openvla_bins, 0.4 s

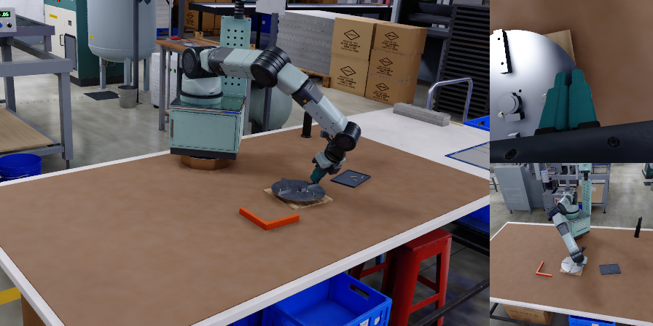R 244 50 1896, -36 60 71, 83 -14 54, 5. Camera 739, 7 -94 -35

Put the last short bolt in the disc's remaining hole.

128 121 125 128 129 128 0
